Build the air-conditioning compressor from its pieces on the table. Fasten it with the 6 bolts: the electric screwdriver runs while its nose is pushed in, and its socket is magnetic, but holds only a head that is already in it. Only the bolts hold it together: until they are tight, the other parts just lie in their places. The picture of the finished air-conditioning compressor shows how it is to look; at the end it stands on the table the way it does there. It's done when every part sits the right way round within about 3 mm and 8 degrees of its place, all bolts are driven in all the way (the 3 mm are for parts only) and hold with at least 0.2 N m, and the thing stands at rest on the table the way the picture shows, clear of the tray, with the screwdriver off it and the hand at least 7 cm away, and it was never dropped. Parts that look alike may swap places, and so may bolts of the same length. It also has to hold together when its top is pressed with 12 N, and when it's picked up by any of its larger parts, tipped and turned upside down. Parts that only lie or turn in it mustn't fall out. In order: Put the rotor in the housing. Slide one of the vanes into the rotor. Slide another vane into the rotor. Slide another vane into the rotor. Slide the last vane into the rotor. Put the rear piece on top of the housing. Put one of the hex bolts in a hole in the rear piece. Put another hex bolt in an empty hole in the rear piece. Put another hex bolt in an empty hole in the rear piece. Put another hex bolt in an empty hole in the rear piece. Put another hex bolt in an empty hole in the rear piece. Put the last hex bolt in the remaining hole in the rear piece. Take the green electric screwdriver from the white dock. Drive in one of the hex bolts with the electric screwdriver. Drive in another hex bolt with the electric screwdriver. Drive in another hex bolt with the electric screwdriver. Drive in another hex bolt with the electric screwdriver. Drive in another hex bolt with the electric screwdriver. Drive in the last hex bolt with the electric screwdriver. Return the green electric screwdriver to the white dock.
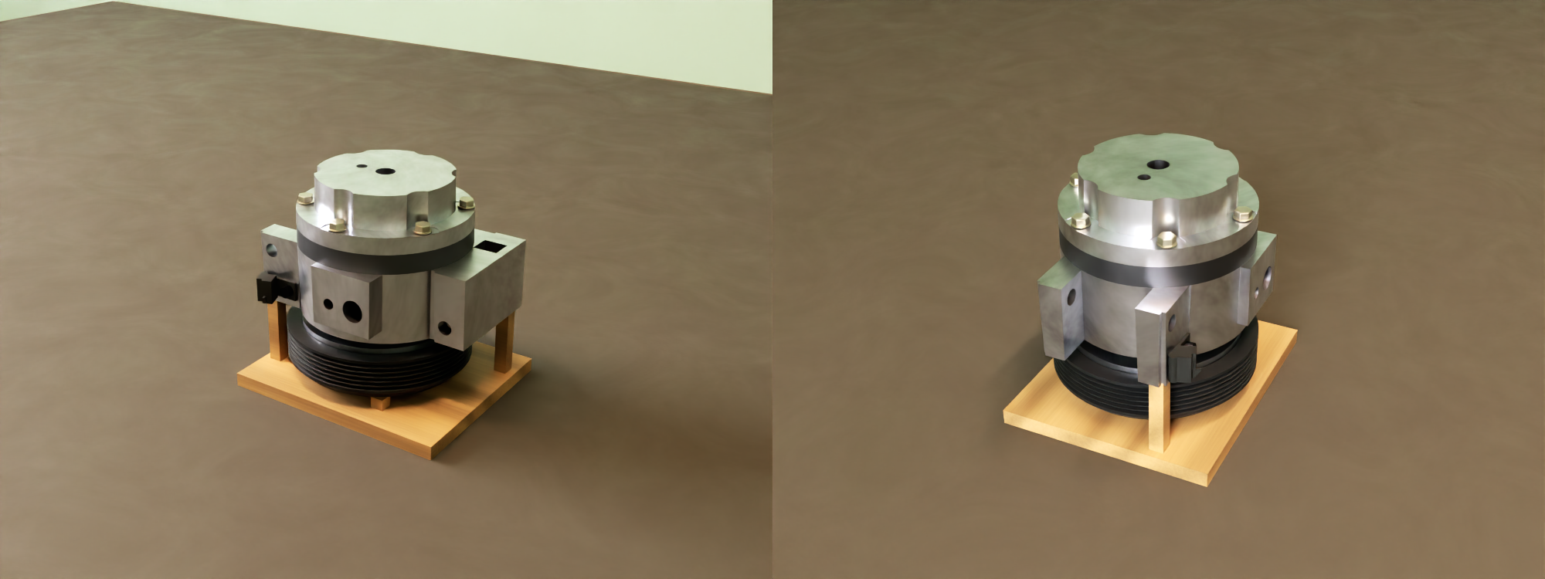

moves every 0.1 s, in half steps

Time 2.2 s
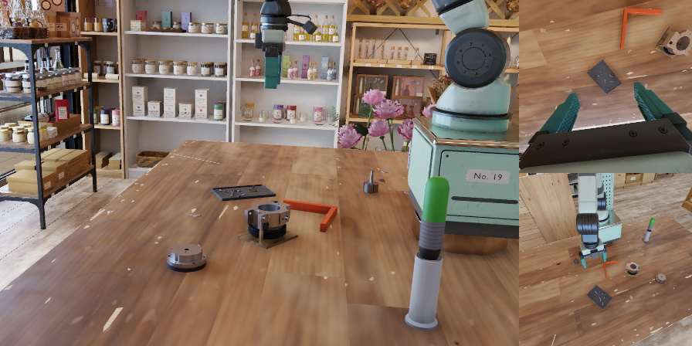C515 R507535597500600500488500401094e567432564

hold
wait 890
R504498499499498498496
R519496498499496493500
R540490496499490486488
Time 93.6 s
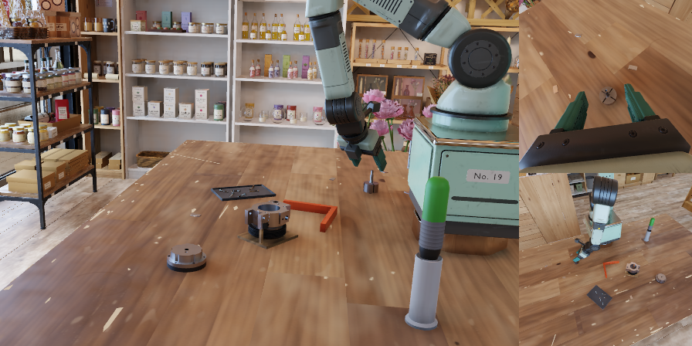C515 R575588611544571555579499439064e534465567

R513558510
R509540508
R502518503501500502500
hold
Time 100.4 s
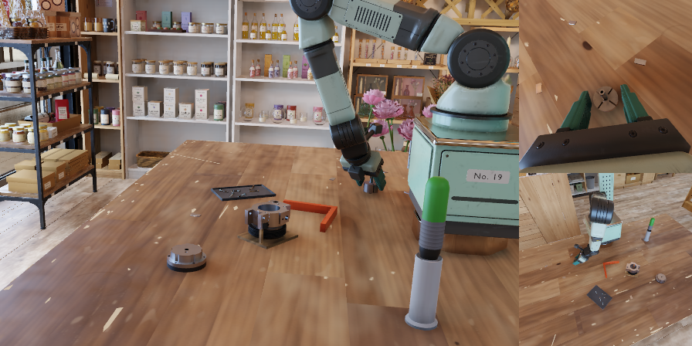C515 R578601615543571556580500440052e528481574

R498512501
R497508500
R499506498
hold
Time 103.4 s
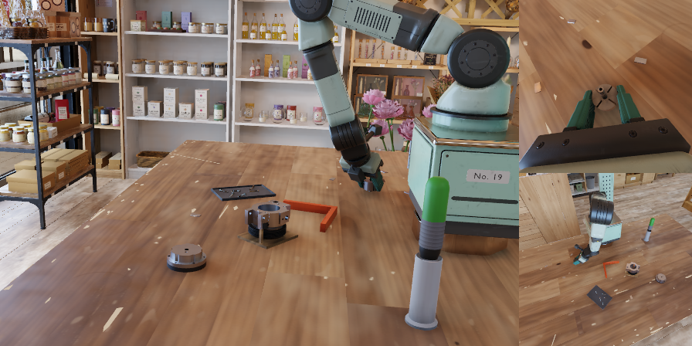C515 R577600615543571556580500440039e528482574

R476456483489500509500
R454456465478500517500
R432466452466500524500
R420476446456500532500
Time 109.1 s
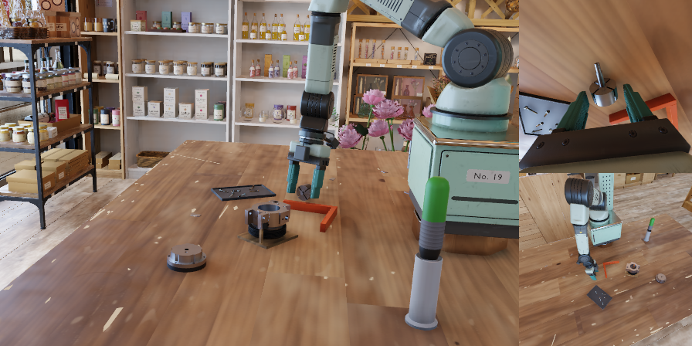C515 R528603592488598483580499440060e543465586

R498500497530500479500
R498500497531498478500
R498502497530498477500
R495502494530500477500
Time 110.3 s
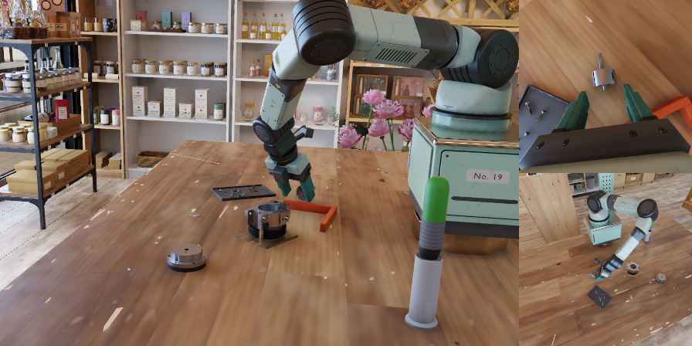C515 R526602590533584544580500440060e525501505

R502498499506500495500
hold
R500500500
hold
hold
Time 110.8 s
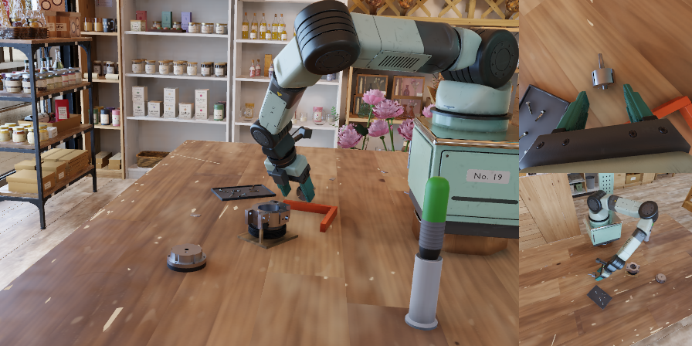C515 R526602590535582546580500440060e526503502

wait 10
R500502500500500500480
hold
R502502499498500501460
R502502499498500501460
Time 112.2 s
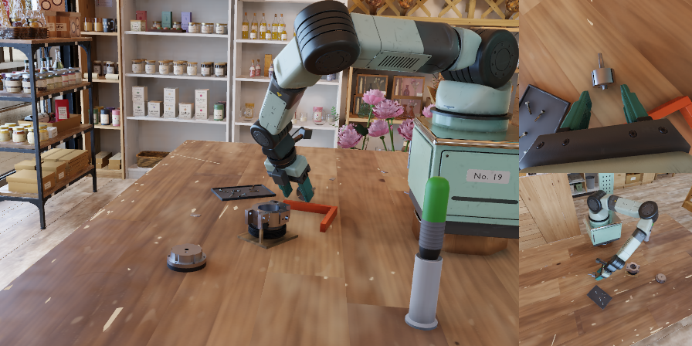C515 R526602590534582546580500440044e526503502

R500500500500500500472
R500500500
hold
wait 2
R501502502
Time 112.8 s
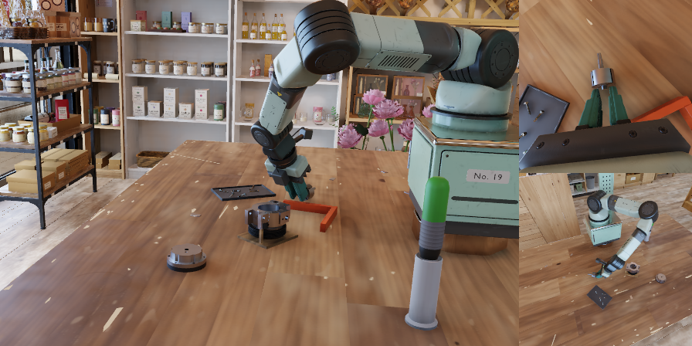C515 R527603589534582546580500440016e526503502

R502502503500500500503
R502504503
R502504503500500500497
hold
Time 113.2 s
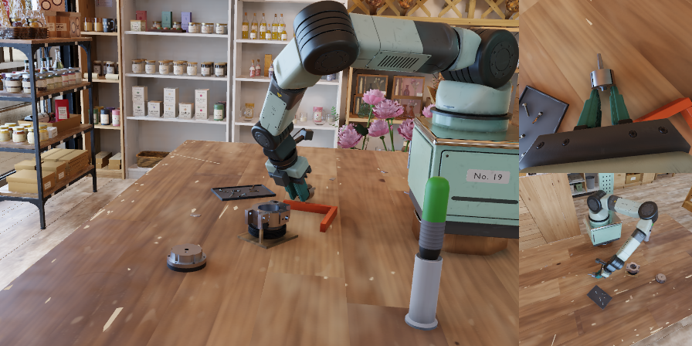C515 R527603590534582546580500440019e526504503

hold
R500500500500500500485
hold
hold
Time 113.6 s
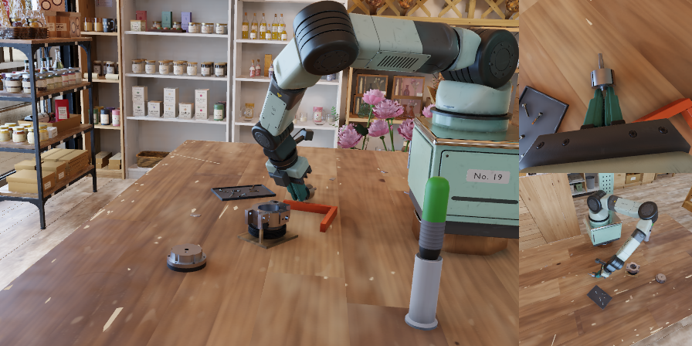C515 R527603590534582546580500440007e526503503

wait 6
R501498502
R501488502
R502474503
R502466503497500502500
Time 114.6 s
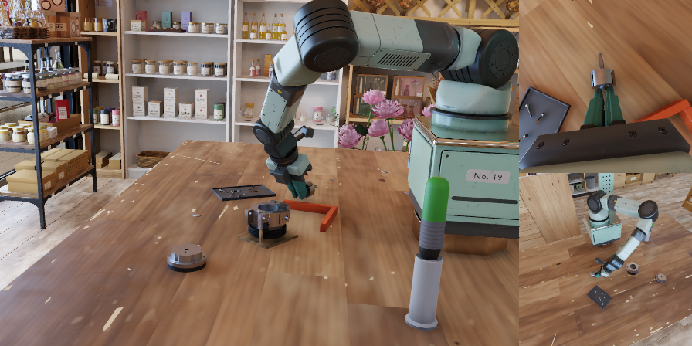C515 R527601591534582546580500440007e526501503

R504466505491500507500e496438531
R504472505486500511500
R505478503483500511500
R505482503483500511500
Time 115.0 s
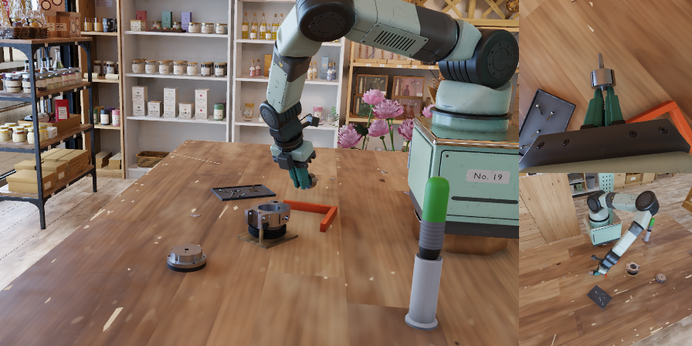C515 R528596591529587539580500440007e525487512

R502484503483500514500
R502484503483500514500
R504484505481500512500
R502484506481500512500
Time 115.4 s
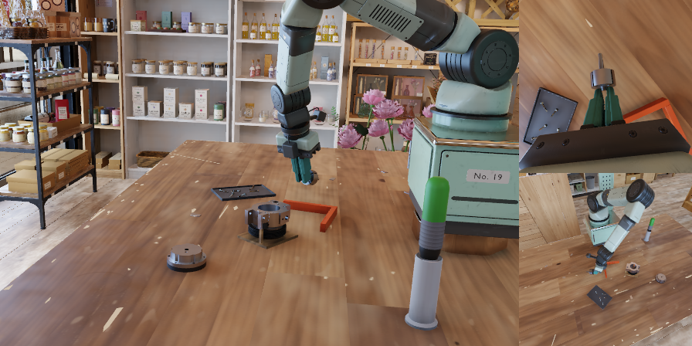C515 R529592592519595525580500440007e527473527

R502484506483502514500
R501486504484502512500
R501490502489500509500
R502492499
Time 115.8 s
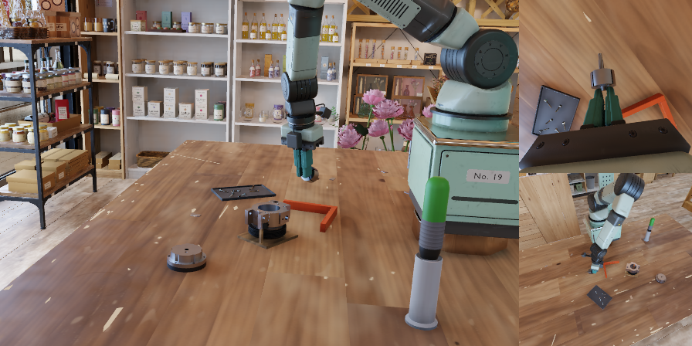C515 R529590593511598514580500440007e530464541

hold
R500498500
hold
hold
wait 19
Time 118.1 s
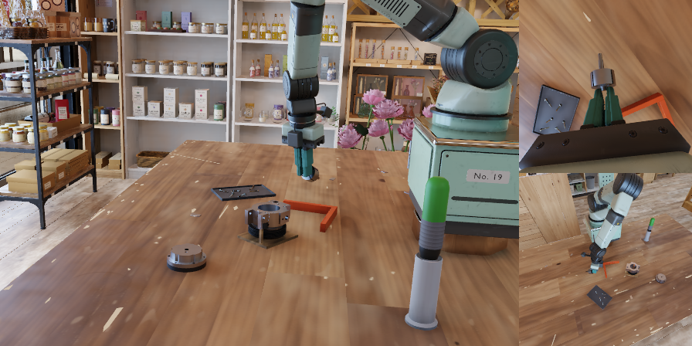C515 R529589593511598514580500440007e531463541

R500492497498500501500
R500480490494498505500e518472516
R501470476485498510500
R500468454475496517500
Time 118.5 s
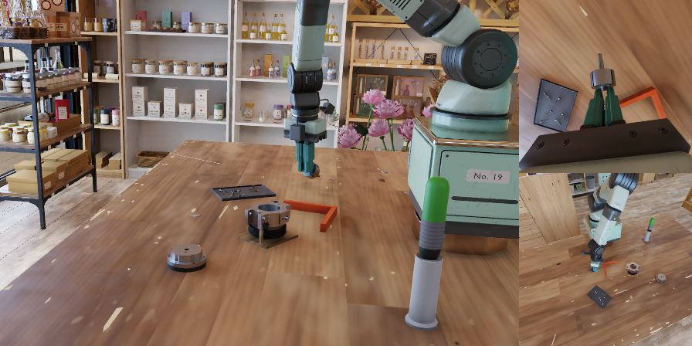C515 R529585589505600506581499441007e534457544

R498464433464492526500
R497456416455490530500
R494450405451486531500
R489454402452480530500
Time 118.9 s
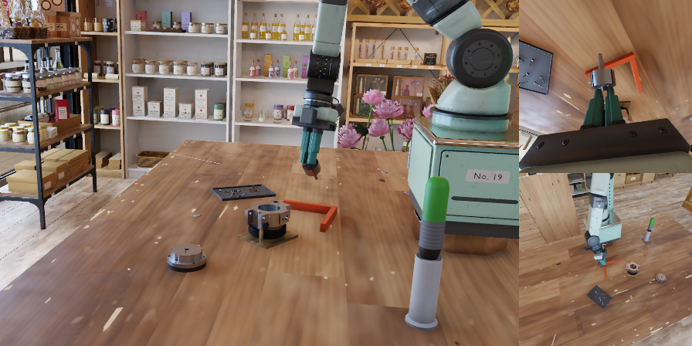C515 R528576571485595474586500448007e548444559

R484462398453474527500
R480472391453466521500
R472478390457460516500
R460480394460456514500
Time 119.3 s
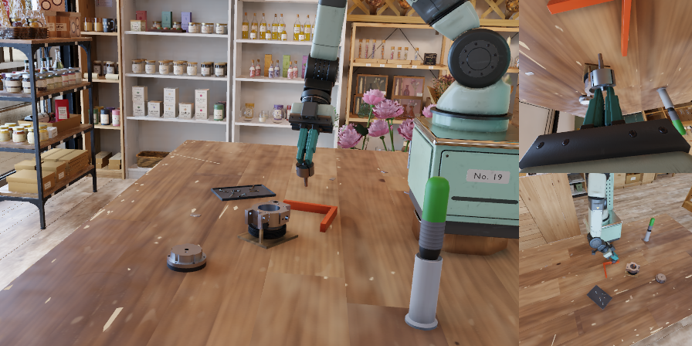C515 R524571551482581445595500468007e549445565

R448482398463454511500
R438484401468452508500
R435486414474456505500
R443488431480462503500
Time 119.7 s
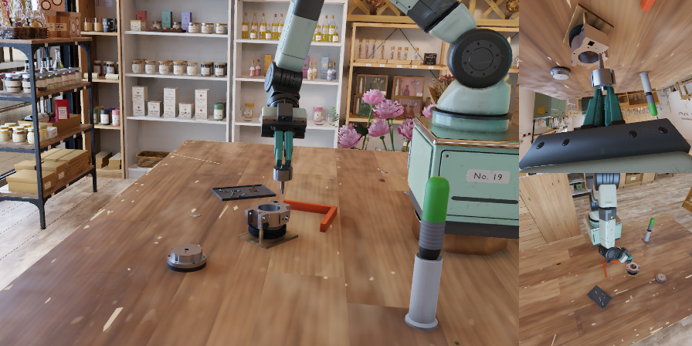C515 R510567530502564423600502504007e540453561

R456496448483472501500
R474510470490484500500
R487518487
hold
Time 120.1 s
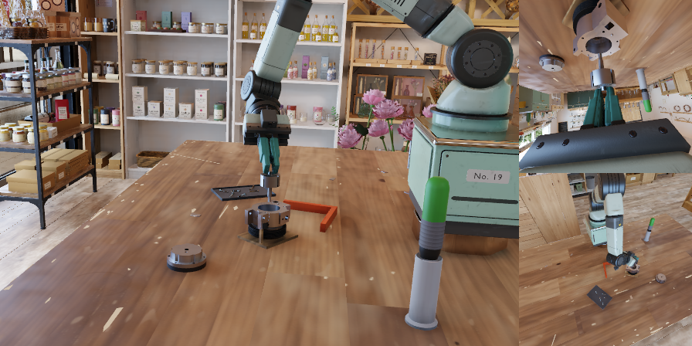C515 R505569524510559420599503515007e534461559

R499502498500500500500
hold
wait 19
R501502502
R501506502
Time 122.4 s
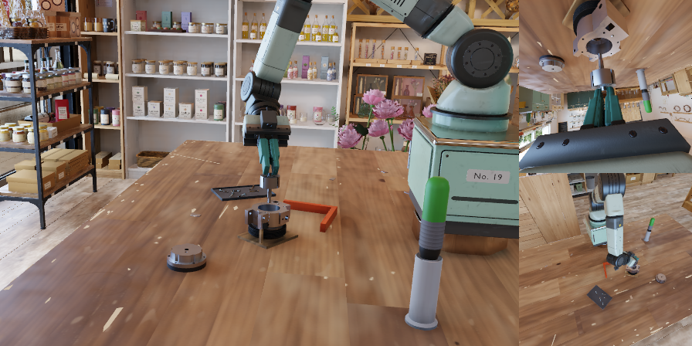C515 R506569524510559420599503515007e534461559

R501510502
R501510502
R501510502
R500510503
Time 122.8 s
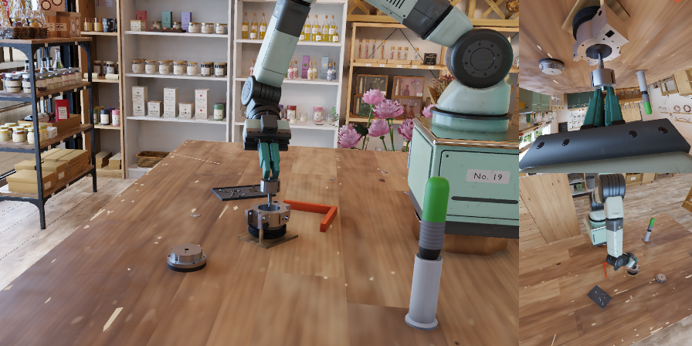C515 R506572524510559420599503515007e533463560

R498510501
R500510500
R500512500
R498512501
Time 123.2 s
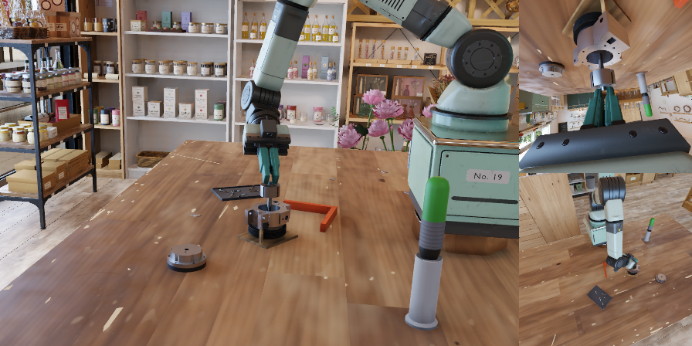C515 R506574524510559420599503515007e532465560

R498510501
R498510501
R498512501
R499512498
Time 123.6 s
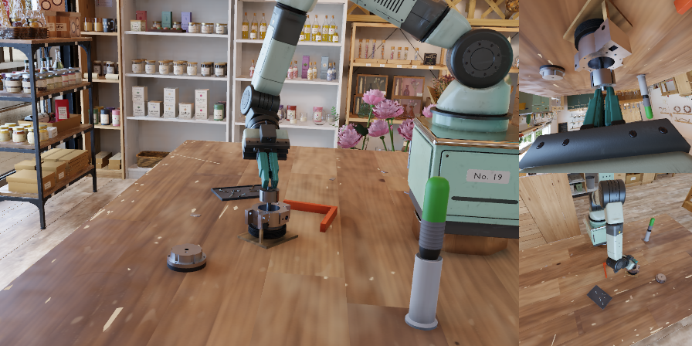C515 R505577524510559420599503515007e530467561

R499510498
R500510500
R498510501
R500512500
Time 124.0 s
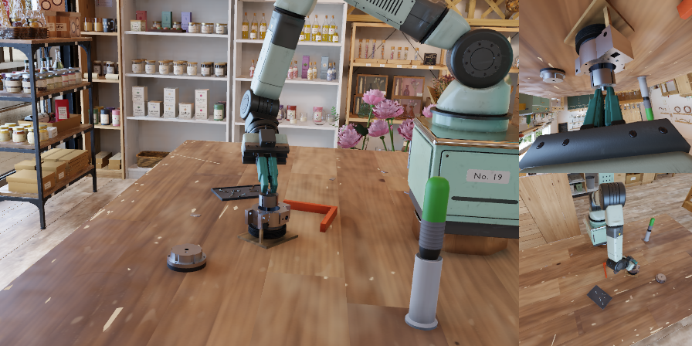C515 R505579524510559420599503515007e529469561

R500512500
R500510500
R500510500
R500512500
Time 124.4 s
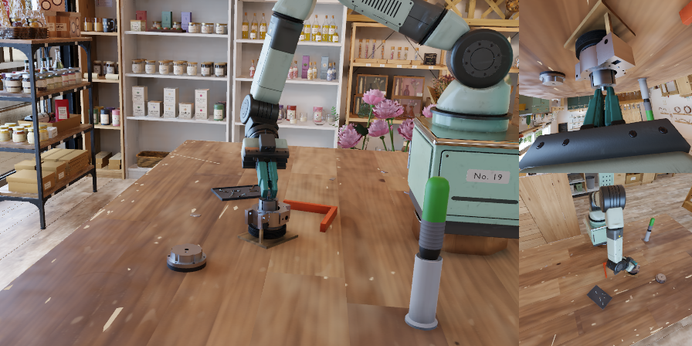C515 R505582524510559420599503515007e528471561

R498512501
R498512501
R500512500
R500512500
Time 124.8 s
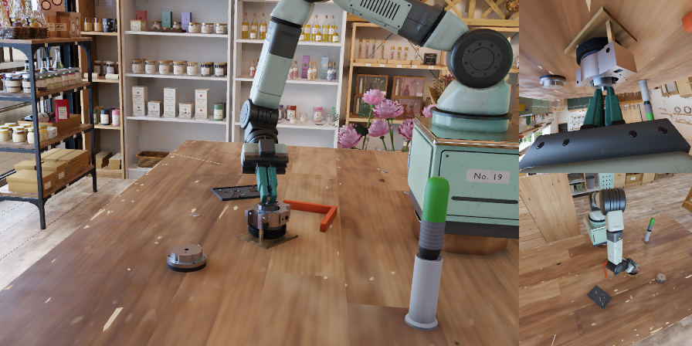C515 R505585524510559420599503515007e527474561

R500512500
R501510502
R500508500
hold
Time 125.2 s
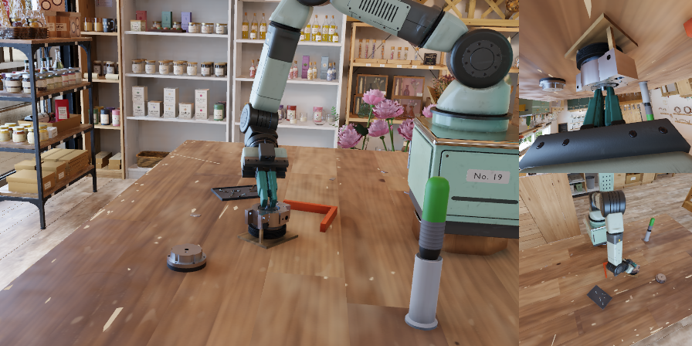C515 R505587524510559420599503515008e526476562

R500498500
hold
hold
R500500500
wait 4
R500500500500500500514
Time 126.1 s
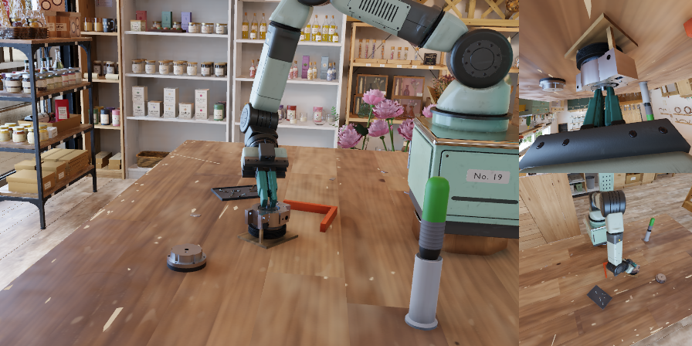C515 R505587524510559420599503515007e526476562

R500500500500500500512
hold
hold
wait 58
R501494502503500500500
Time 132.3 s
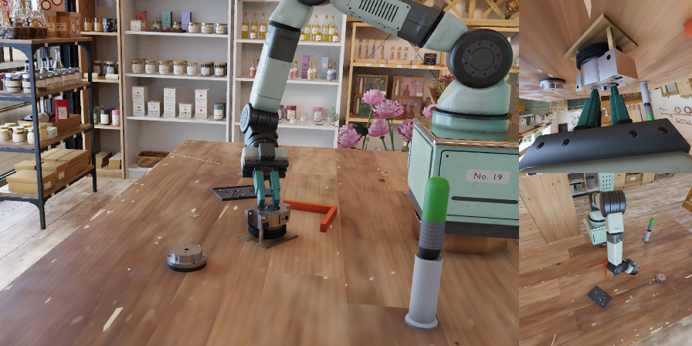C515 R505587524510559420599503515019e526476562

R505480506504502502500
R516476523511504501505
R532492551527508502500
R547506575540512502500
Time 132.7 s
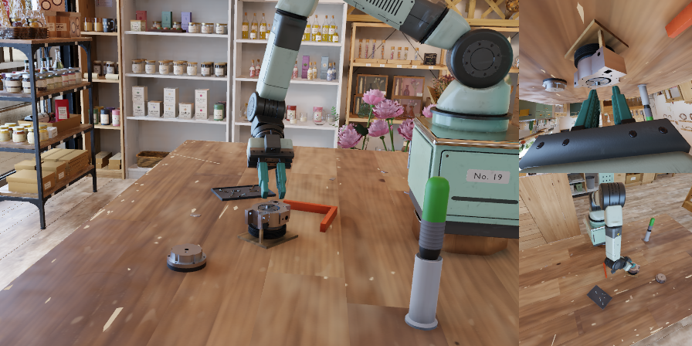C515 R509584529507567426599503512024e530467561

R555512592547514501500
R559510604554514501500
R560506608557516498500
R557506611559516497503
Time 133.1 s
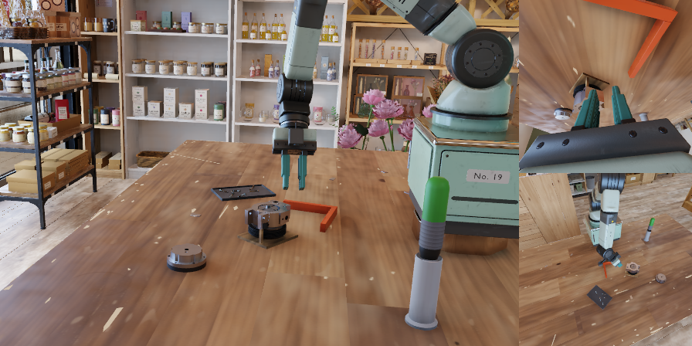C515 R521586551499590456600501501024e538455558

R552508612558516495500
R549510614559516494500
R547512615559516494500
R544510611558516493500
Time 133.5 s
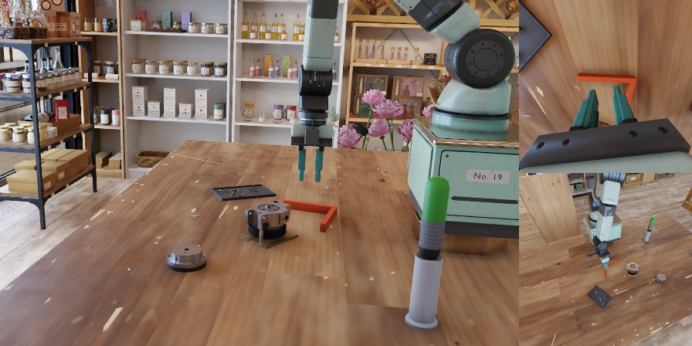C515 R531587575500600496599500489027e540451554

R544506608561516490500
R541506607560516489500
R541508610559516487500e468542508
R537510611557516485500
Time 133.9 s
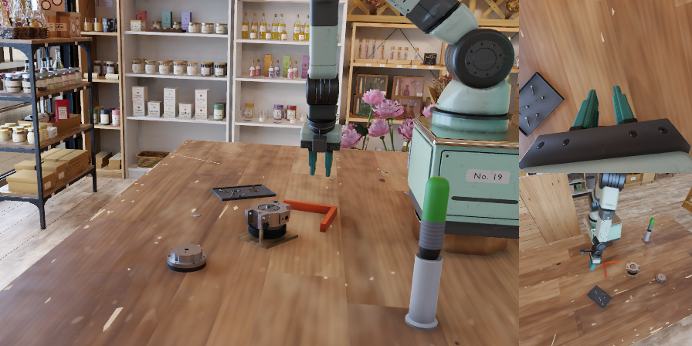C515 R541589598509592537597499477027e537455556

R534508611557514485500
R535504612554514485500
R534506618553514484500
R534508618551514480500
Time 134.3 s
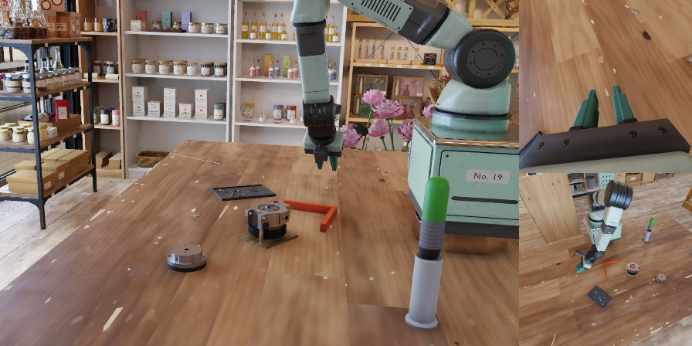C515 R548590622524570567594500466027e526472554

R535510612548514480500
R530514596543512484500
R523526578534510486500
R514534553523506490500
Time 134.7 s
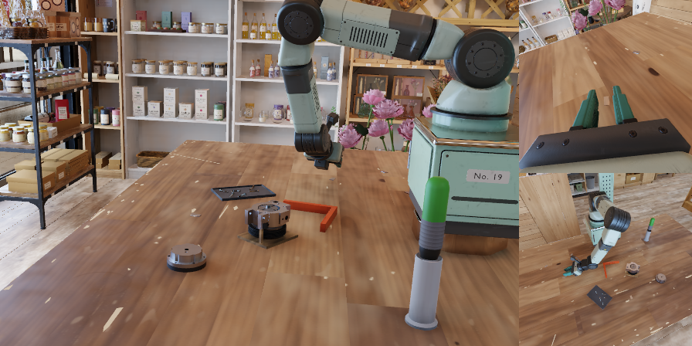C515 R555593643539542582591499458027e520495559

R507538525
R502532506
hold
hold
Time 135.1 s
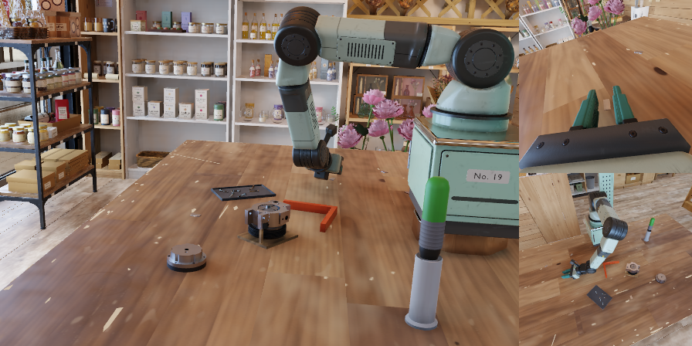C515 R556598646540538583590500457027e519504561

hold
hold
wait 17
R500502500502500499503
R500506500
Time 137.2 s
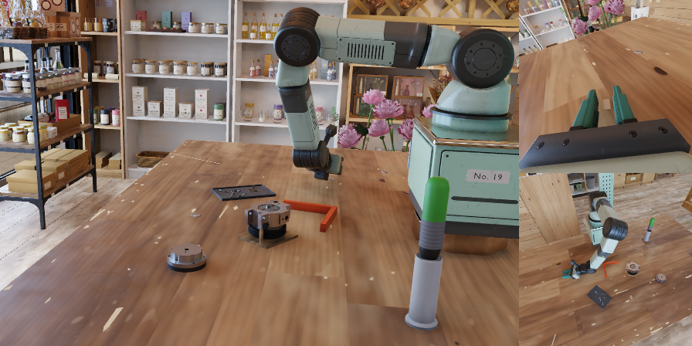C515 R556599646540537584590499457027e519504561

R497508500500500500495
R497510500
R497510500500500500489
R497510500
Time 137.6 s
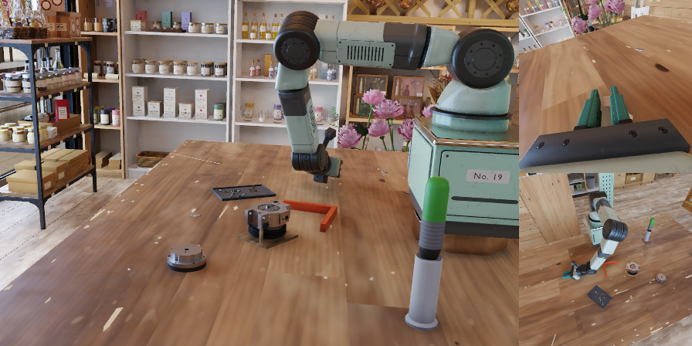C515 R555601646540537584590499457019e519506561

R497510500
R500510500
R500508500
R500506500
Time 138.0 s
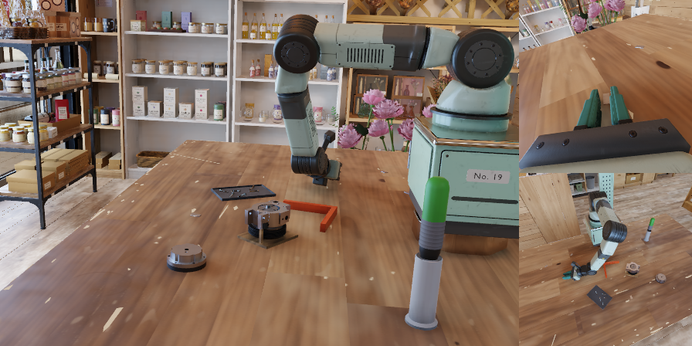C515 R555603646540537584590499457019e519508562

R500504500
R500504500
R500500500
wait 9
R500502500500500500497
hold
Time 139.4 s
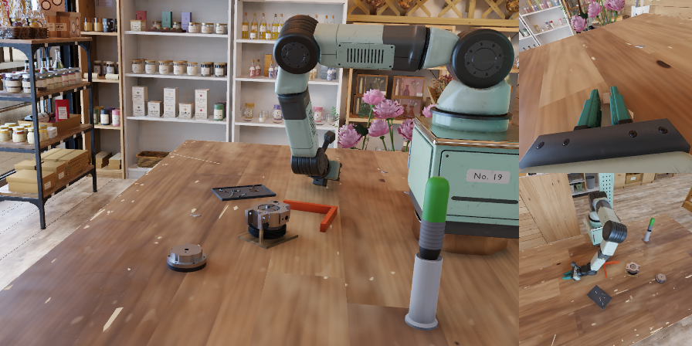C515 R555603646540537584590499457019e519508562

hold
R500502500500500500497
hold
R503502500498500501497
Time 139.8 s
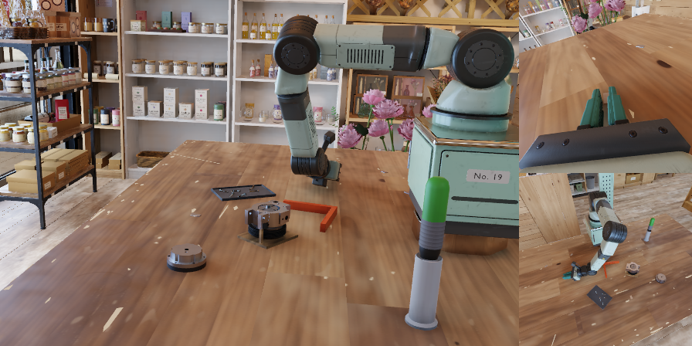C515 R555603646540537584590500457014e519508562

hold
R501502502499502498497
hold
R500502500500500500500
